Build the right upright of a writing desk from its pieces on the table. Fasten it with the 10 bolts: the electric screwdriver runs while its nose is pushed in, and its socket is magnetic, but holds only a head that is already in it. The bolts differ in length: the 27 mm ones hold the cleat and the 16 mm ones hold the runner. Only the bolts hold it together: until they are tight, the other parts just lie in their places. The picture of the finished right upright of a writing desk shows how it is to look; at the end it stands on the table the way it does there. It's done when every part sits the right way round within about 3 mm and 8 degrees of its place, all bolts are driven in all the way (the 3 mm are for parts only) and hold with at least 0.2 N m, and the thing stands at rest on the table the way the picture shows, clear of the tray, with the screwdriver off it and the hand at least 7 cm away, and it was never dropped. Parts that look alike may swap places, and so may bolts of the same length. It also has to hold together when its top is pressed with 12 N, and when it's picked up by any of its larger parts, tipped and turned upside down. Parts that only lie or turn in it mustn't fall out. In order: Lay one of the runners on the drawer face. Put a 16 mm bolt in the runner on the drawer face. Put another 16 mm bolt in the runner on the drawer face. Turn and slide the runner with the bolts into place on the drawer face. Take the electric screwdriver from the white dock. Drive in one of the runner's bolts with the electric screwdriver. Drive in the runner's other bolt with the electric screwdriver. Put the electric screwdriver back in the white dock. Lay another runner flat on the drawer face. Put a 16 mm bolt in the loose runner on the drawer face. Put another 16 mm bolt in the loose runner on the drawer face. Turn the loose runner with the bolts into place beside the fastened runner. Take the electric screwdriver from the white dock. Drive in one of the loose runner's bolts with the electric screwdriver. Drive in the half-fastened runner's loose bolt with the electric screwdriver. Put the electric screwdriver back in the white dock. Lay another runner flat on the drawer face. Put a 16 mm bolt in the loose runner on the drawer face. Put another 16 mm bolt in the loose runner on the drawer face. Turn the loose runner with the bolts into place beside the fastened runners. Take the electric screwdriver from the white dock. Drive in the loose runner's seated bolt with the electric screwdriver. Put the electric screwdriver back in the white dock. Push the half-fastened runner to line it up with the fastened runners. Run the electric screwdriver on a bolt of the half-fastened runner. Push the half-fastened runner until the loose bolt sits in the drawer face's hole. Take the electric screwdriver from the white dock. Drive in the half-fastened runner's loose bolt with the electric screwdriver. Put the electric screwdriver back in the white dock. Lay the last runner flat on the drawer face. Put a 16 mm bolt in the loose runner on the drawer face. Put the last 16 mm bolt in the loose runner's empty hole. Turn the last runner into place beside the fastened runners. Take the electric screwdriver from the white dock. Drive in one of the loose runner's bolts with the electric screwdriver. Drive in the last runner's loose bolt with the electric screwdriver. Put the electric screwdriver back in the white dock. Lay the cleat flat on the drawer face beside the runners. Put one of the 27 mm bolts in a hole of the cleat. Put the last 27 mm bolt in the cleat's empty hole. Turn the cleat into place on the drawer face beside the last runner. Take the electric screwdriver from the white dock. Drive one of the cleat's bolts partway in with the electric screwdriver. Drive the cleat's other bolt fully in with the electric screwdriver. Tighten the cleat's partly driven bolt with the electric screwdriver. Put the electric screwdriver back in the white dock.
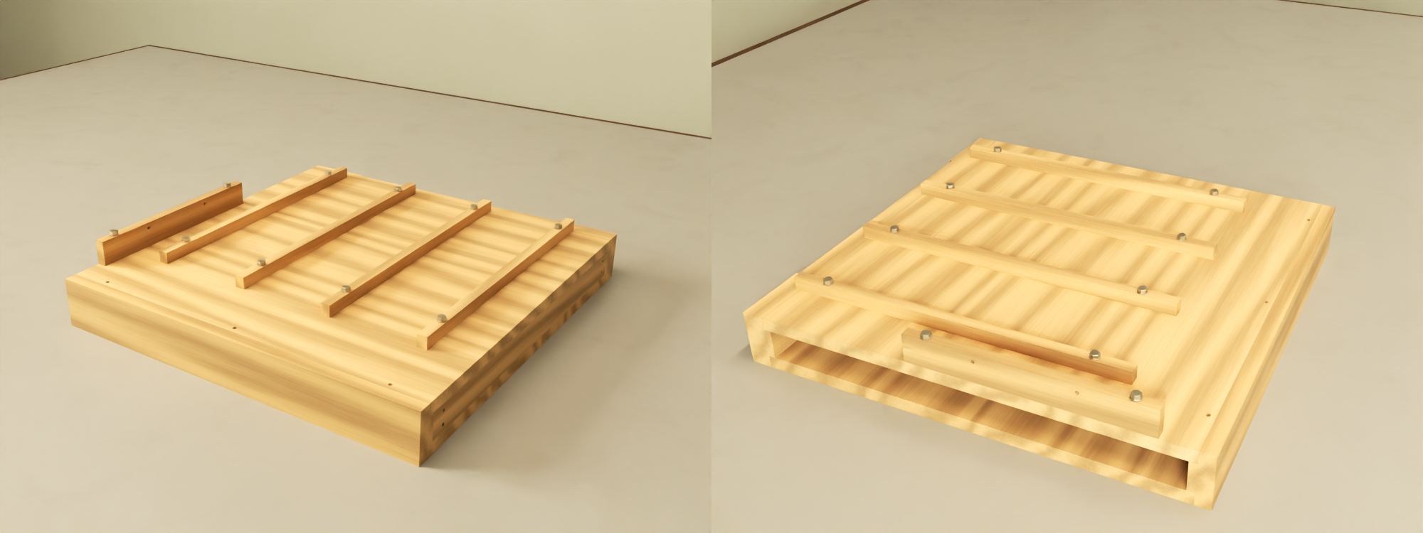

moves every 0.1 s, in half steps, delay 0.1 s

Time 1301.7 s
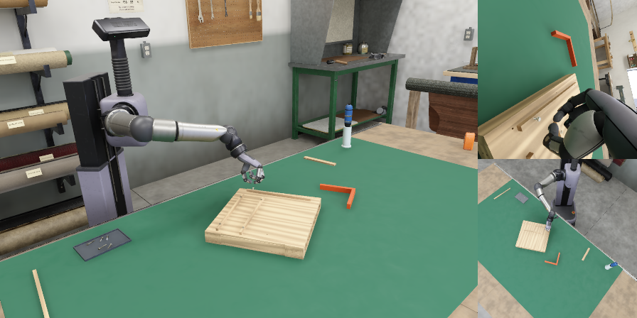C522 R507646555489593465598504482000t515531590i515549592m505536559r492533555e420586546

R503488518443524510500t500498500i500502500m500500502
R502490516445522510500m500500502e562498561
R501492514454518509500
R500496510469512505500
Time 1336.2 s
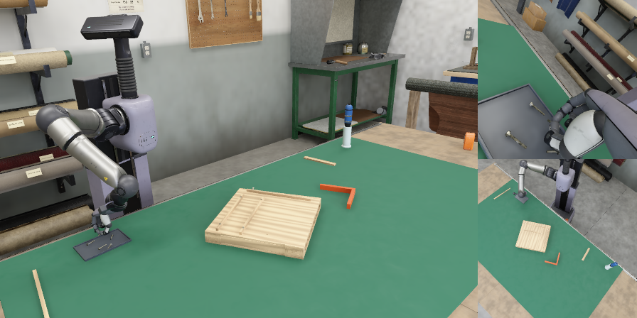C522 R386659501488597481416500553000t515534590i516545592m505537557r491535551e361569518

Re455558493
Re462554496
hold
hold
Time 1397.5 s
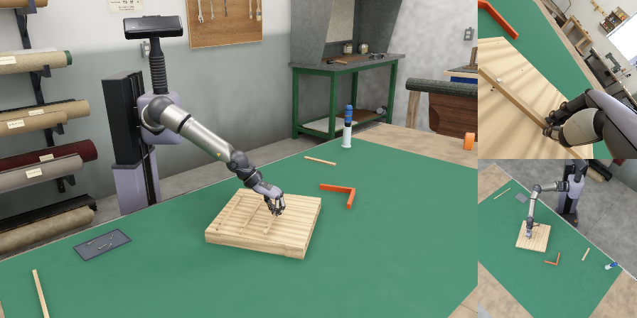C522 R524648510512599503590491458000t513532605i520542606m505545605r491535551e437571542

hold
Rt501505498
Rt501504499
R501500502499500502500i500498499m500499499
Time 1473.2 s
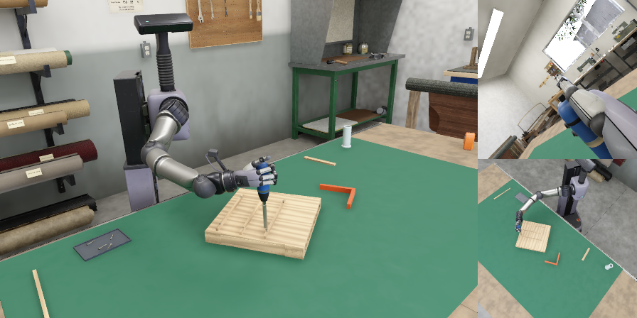C522 R521601495581481556555490417000t556580566i519551580m504546578r489544576e425610547

hold
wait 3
R501498503500500500500
hold
hold
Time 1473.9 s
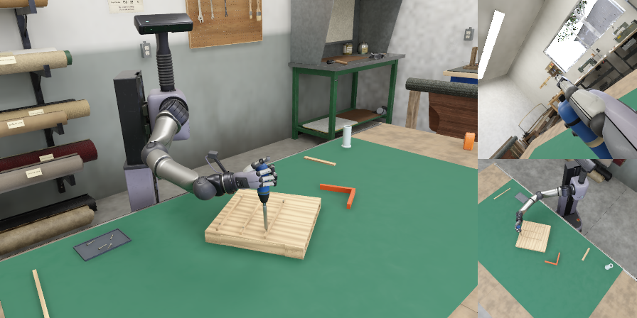C522 R521602494581481556555490417000t556580566i519551580m504546578r489544576e426610547

hold
R500496504
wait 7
R500498504
hold
hold
hold
hold
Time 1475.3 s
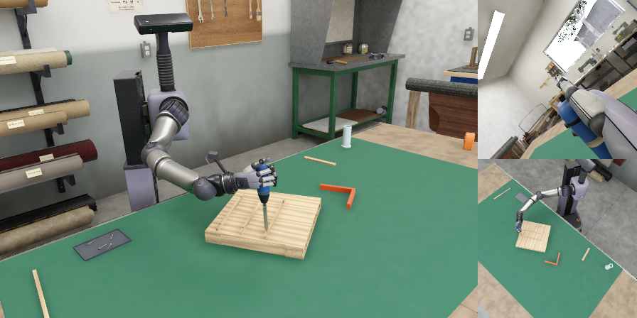C522 R521602495581480556555490417000t556580566i519551580m504546578r489544576e425611547

hold
hold
hold
hold
hold
hold
hold
hold
hold
hold
hold
hold
hold
hold
R500498504
R500500504
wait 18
R501498503
hold
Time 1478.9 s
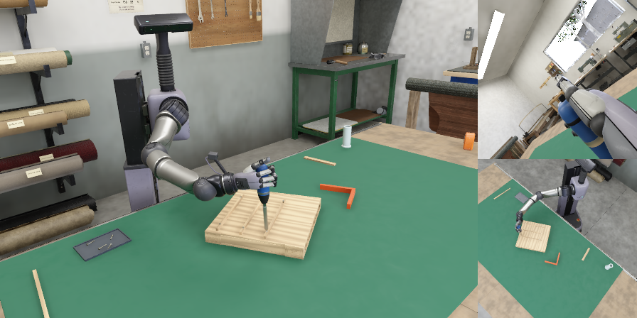C522 R521602495581480556555490417000t556580566i519551580m504546578r489544576e425611547

hold
R500498504
hold
hold
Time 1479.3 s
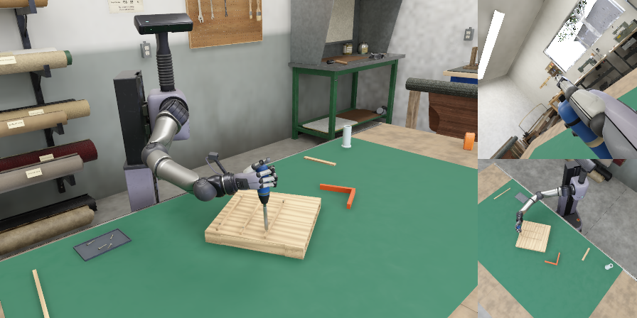C522 R521603495581480556555490417000t556580566i519551580m504546578r489544576e426611547

hold
hold
hold
hold
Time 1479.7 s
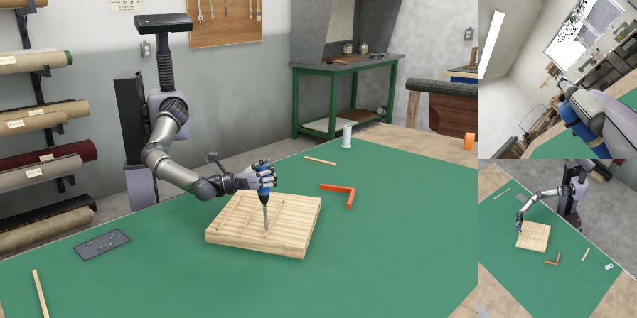C522 R521603495581480556555490417000t556580566i519551580m504546578r489544576e425611547

hold
hold
hold
hold
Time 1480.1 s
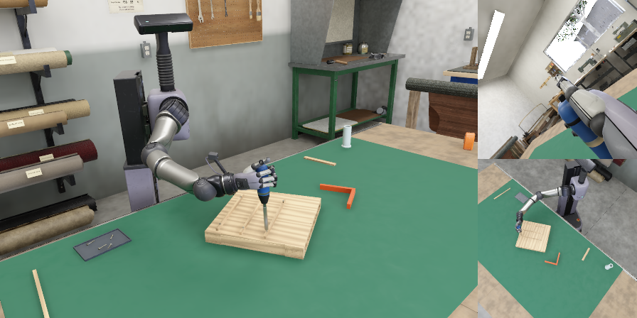C522 R521603495581480556555490417000t556580566i519551580m504546578r489544576e425611547

hold
hold
hold
R501496503
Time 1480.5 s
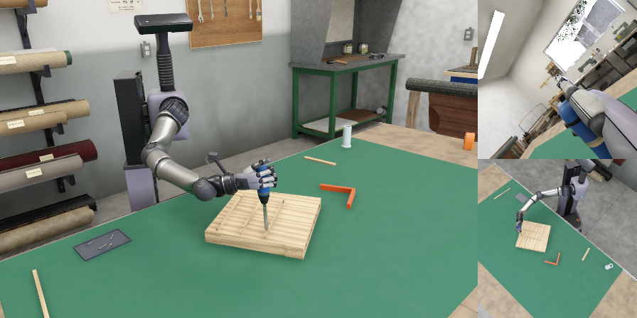C522 R521603495581481556555490417000t556580566i519551580m504546578r489544576e425611547

hold
hold
hold
hold
hold
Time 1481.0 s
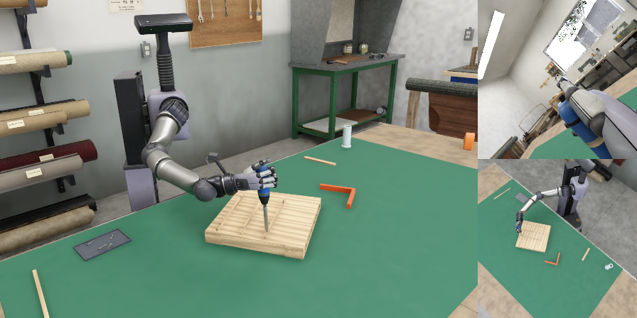C522 R521603495581480556555490417000t556580566i519551580m504546578r489544576e426611547

hold
hold
hold
hold
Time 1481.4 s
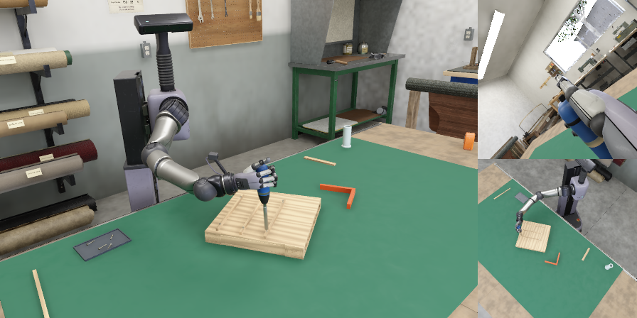C522 R521603495581480556555490417000t556580566i519551580m504546578r489544576e426611547

hold
hold
R501498503
hold
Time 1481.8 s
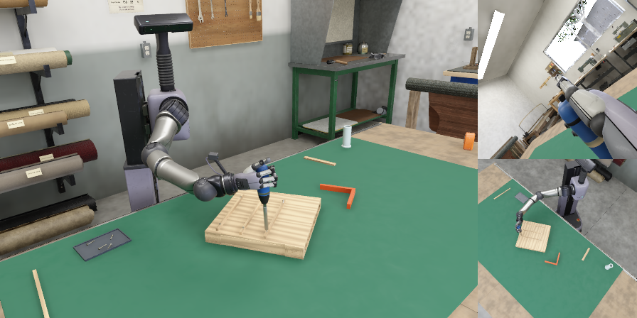C522 R521603495581480556555490417000t556580566i519551580m504546578r489544576e426611547

hold
R498498503
hold
hold
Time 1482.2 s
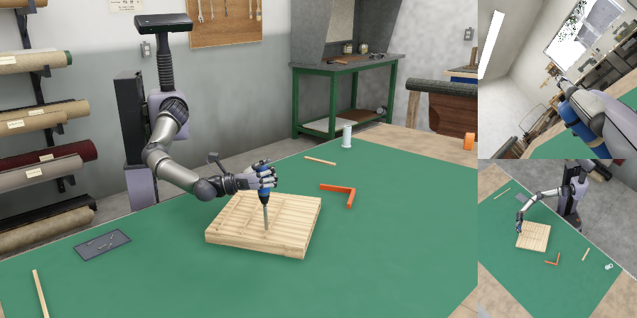C522 R521603495581480556555490417000t556580566i519551580m504546578r489544576e426611547

hold
R501498503
hold
hold
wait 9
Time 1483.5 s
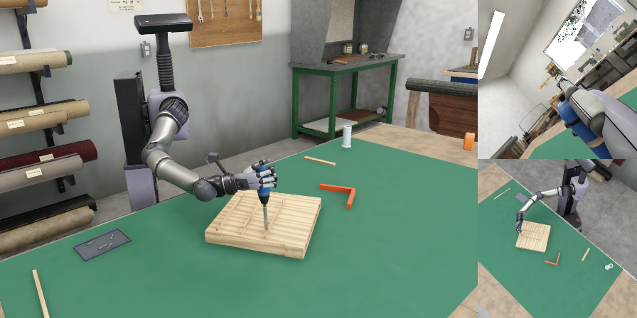C522 R521603495581480556555490417000t556580566i519551580m504546578r489544576e426611547

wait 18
R503498502499500502500
R510498503499500506500
R515498502500500509500
R517498503499500511500
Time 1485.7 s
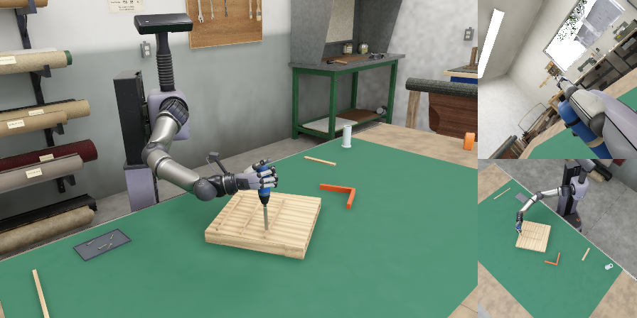C522 R522603495581482556555490417000t556580566i519551580m504546578r489544576e426611547

R515498502500502509500
hold
R505496503
R504496505
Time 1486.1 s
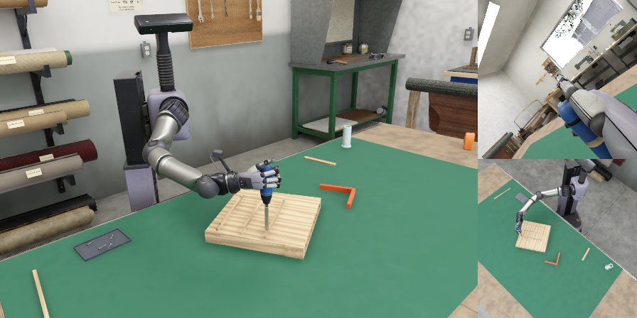C522 R524603495582485555555493417000t556580566i519551580m504546578r489544576e427609547

hold
R503498506
R501498507
R496498507
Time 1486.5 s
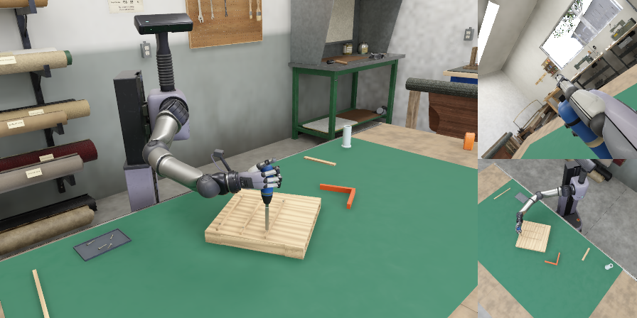C522 R524603495582485555555493417000t556580566i519551580m504546578r489544575e427609547

hold
R494498503
R495498502
R497498498
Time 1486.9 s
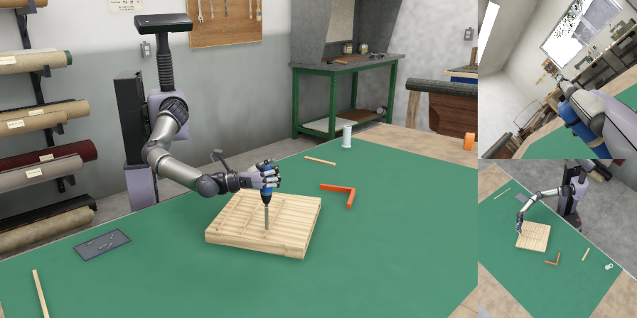C522 R524603495582485555555493416000t556580566i519551580m504546578r489544575e426609547

hold
R500498496
R502498497
R504498497
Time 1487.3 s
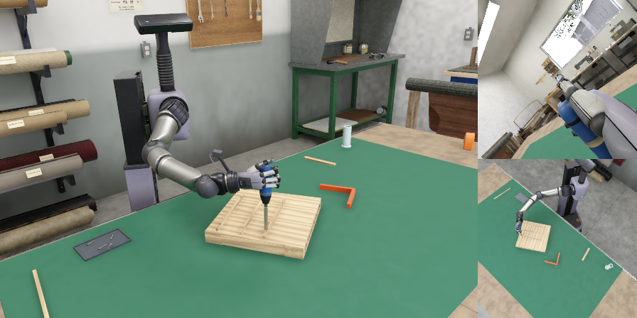C522 R523603494582485555555493417000t556580566i519551580m504546578r489544575e426609547

R505498503
hold
R503498506
hold
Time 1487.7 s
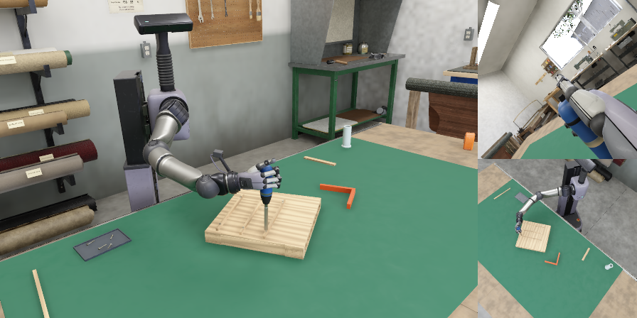C522 R524603494582485555555493416000t556580566i519551580m504546578r489544575e427609547

R502496505
R499496506
hold
R498498503
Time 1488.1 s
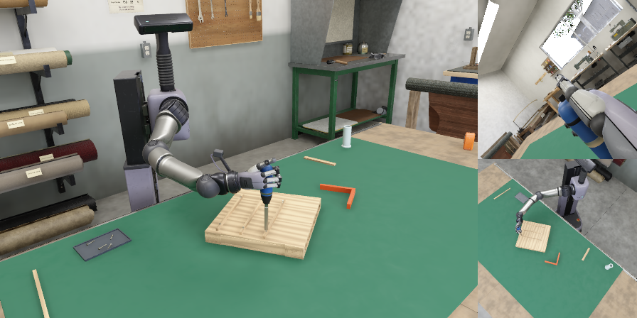C522 R524603495582485555555493416000t556580566i519551580m504546578r489544575e427609547

hold
hold
hold
hold
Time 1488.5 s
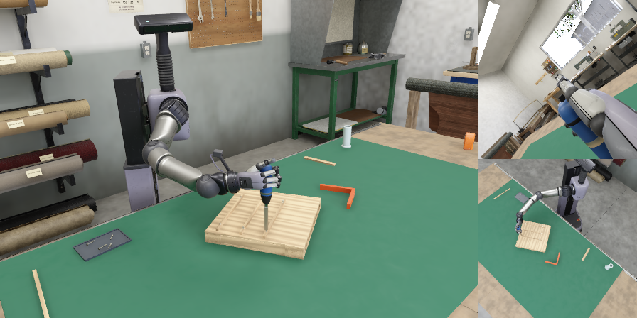C522 R524603495582485555555493417000t556580566i519551580m504546578r489544575e427609547

hold
hold
hold
hold
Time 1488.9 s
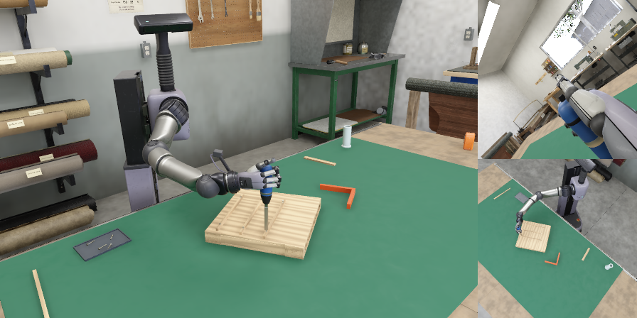C522 R524603495582485555555493417000t556580566i519551580m504546578r489544575e427609547

R501502503
R501504503
hold
hold
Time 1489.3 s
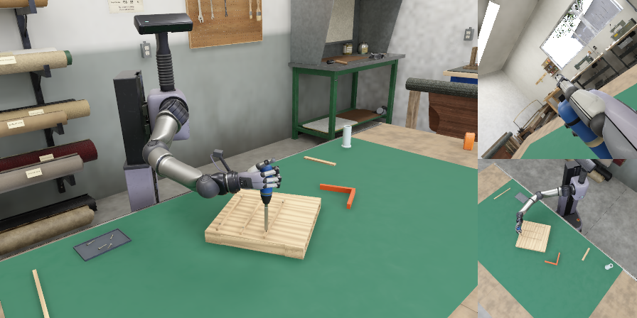C522 R524604495582485555555493417000t556580566i519551580m504546578r489544575e427609547

hold
hold
hold
hold
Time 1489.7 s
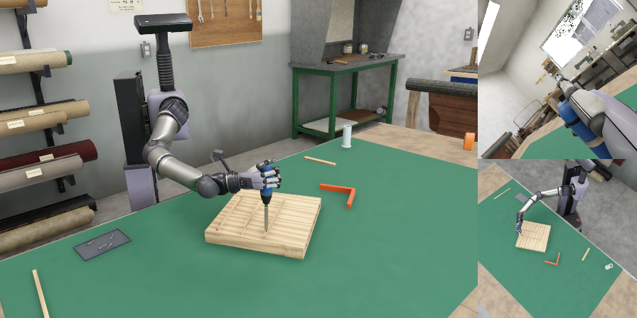C522 R524604495582486555555493417000t556579566i519551580m504546578r489544575e427609547

hold
hold
R499504502
hold
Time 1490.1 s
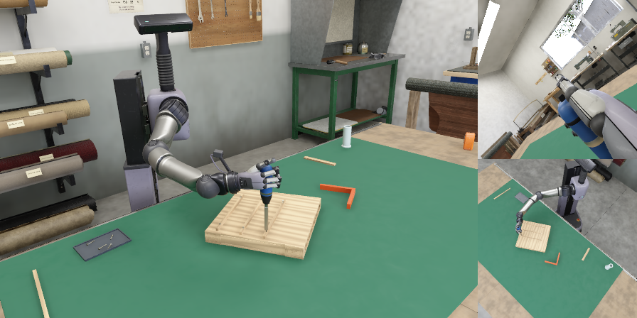C522 R524604495582486555555493417000t556579566i519551580m504546578r489544575e427609547

R499506502
Rr501499498
hold
hold
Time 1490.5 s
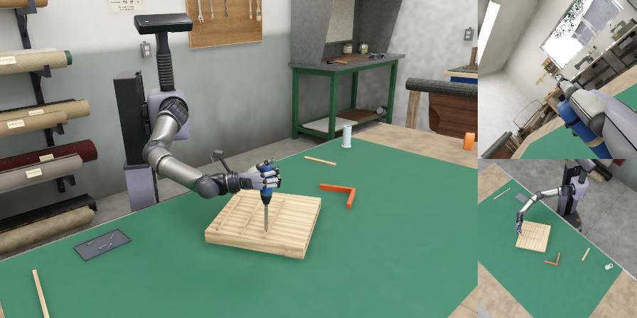C522 R524604495582486555555493417000t556579566i519551580m504546578r490544575e427609547

Rm500499497
Rm500499497
hold
hold
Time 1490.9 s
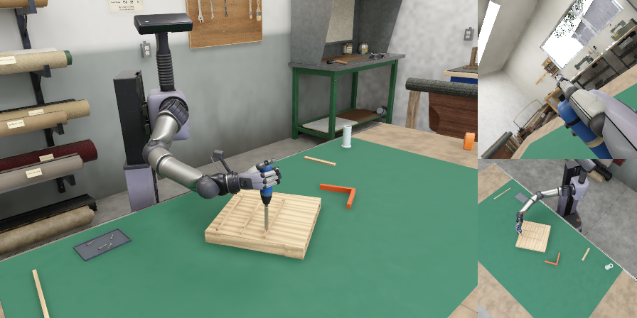C522 R524604495582486555555493417000t556579566i519551580m504545578r490544575e427609547

hold
hold
hold
hold
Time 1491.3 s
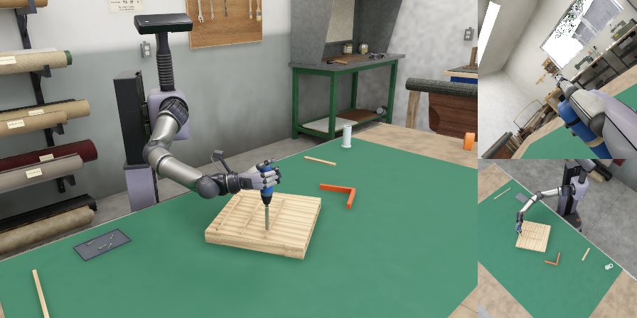C522 R524604495582485555555492417000t556579566i519551580m504545578r490544576e427609547

hold
hold
hold
hold
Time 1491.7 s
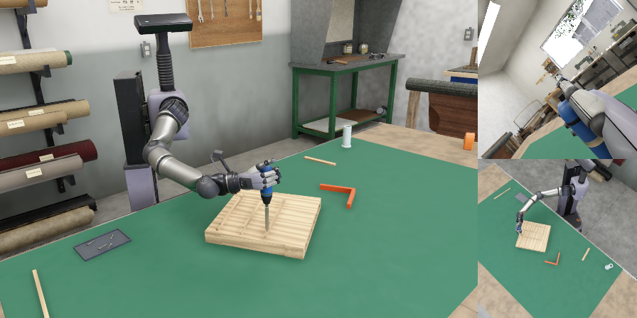C522 R524604495582485555555492417000t556579566i519551580m504545578r490544576e427609547

hold
hold
hold
hold
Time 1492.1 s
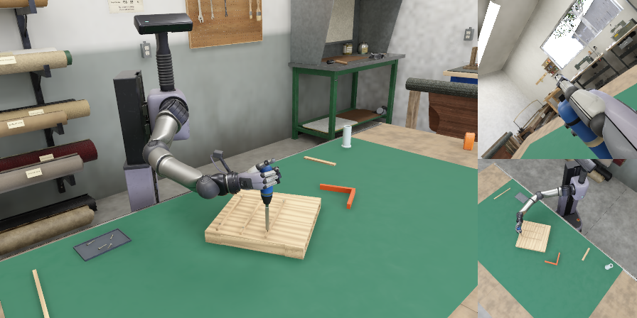C522 R524604495582485555555492417000t557579566i519551580m504545578r490544576e427609547

hold
hold
hold
hold
